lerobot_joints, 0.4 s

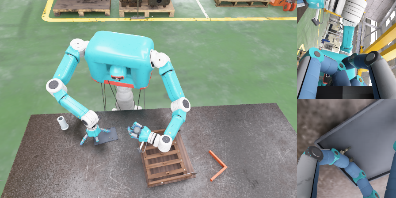R joints 76 23 -73 75 76 -84 26, 497 -49 2, 1 0 -100, 76 65 1, 0, tips 0 -5 111, 92 0 112, 0 6 111, -91 0 113. L joints 48 41 -27 68 -36 86 -16, 504 171 206, -24 -97 2, 89 -21 41, 0, tips 0 0 114, 6 0 77, 0 -11 77, -8 0 77. Torso joints 364. Base. Camera 1047 340 1105, -65 -8 -76, -18 98 4
{"right_j1.pos": 75.9, "right_j2.pos": 22.7, "right_j3.pos": -72.8, "right_j4.pos": 75.2, "right_j5.pos": 75.8, "right_j6.pos": -83.8, "right_j7.pos": 25.5, "right_grip.pos": 0, "right_thumb_x.pos": 0.0, "right_thumb_y.pos": -5.1, "right_thumb_z.pos": 110.9, "right_index_x.pos": 92.1, "right_index_y.pos": 0.0, "right_index_z.pos": 112.1, "right_middle_x.pos": 0.0, "right_middle_y.pos": 5.8, "right_middle_z.pos": 111.0, "right_ring_x.pos": -90.8, "right_ring_y.pos": 0.0, "right_ring_z.pos": 112.9, "left_j1.pos": 48.2, "left_j2.pos": 41.3, "left_j3.pos": -27.0, "left_j4.pos": 67.7, "left_j5.pos": -36.3, "left_j6.pos": 86.4, "left_j7.pos": -16.2, "left_grip.pos": 0, "left_thumb_x.pos": 0.0, "left_thumb_y.pos": -0.5, "left_thumb_z.pos": 113.7, "left_index_x.pos": 5.9, "left_index_y.pos": 0.0, "left_index_z.pos": 77.1, "left_middle_x.pos": 0.0, "left_middle_y.pos": -10.5, "left_middle_z.pos": 76.6, "left_ring_x.pos": -7.7, "left_ring_y.pos": 0.0, "left_ring_z.pos": 76.7, "t1.pos": 363.9, "forward.pos": 0.0, "left.pos": 0.0, "turn_left.pos": 0.0}

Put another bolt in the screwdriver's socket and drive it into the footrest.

{"right_j1.pos": 76.5, "right_j2.pos": 23.1, "right_j3.pos": -72.3, "right_j4.pos": 75.9, "right_j5.pos": 76.2, "right_j6.pos": -84.8, "right_j7.pos": 25.9, "right_grip.pos": 0, "right_thumb_x.pos": 0.0, "right_thumb_y.pos": 0.9, "right_thumb_z.pos": 106.9, "right_index_x.pos": 88.8, "right_index_y.pos": 0.0, "right_index_z.pos": 114.1, "right_middle_x.pos": 0.0, "right_middle_y.pos": -5.4, "right_middle_z.pos": 102.4, "right_ring_x.pos": -83.9, "right_ring_y.pos": 0.0, "right_ring_z.pos": 117.9, "left_j1.pos": 48.3, "left_j2.pos": 41.5, "left_j3.pos": -27.0, "left_j4.pos": 67.9, "left_j5.pos": -36.5, "left_j6.pos": 86.3, "left_j7.pos": -16.0, "left_grip.pos": 0, "left_thumb_x.pos": 2.0, "left_thumb_y.pos": -0.7, "left_thumb_z.pos": 113.6, "left_index_x.pos": 20.9, "left_index_y.pos": -1.0, "left_index_z.pos": 17.1, "left_middle_x.pos": 3.0, "left_middle_y.pos": -22.5, "left_middle_z.pos": 16.9, "left_ring_x.pos": -20.7, "left_ring_y.pos": -3.0, "left_ring_z.pos": 16.7, "t1.pos": 363.9, "forward.pos": -0.1, "left.pos": 0.0, "turn_left.pos": 0.0}
